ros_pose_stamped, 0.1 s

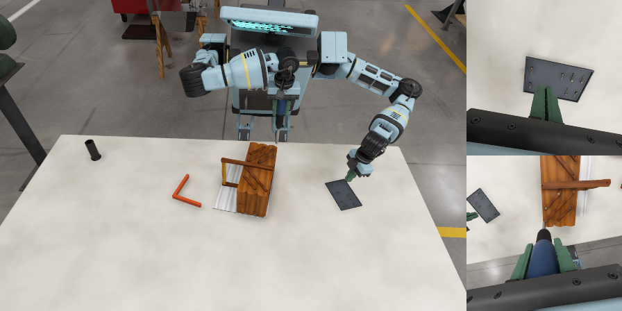R 354 31 1112, 0 1 -100, 1 -100 -1, 34. L 428 341 836, 0 -18 -98, 96 26 -4, 2. Base. Camera 1283 -98 1823, -70 -4 -71, -5 100 0
right_pose: {position: {x: 0.3542, y: 0.0307, z: 1.1121}, orientation: {x: -1.000, y: -0.003, z: 0.002, w: 0.006}}
right_gripper: {position: 0.0340}
left_pose: {position: {x: 0.4282, y: 0.3409, z: 0.8360}, orientation: {x: 0.603, y: 0.793, z: -0.071, w: 0.057}}
left_gripper: {position: 0.0018}
base: {forward: 0.0000, left: 0.0000, turn_left: 0.000}

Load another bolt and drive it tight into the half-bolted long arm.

right_pose: {position: {x: 0.3670, y: 0.0521, z: 1.1061}, orientation: {x: -0.998, y: -0.003, z: 0.000, w: 0.058}}
right_gripper: {position: 0.0006}
left_pose: {position: {x: 0.4237, y: 0.3342, z: 0.8516}, orientation: {x: 0.625, y: 0.765, z: -0.120, w: 0.100}}
left_gripper: {position: 0.0000}
base: {forward: 0.0000, left: -0.0001, turn_left: 0.000}
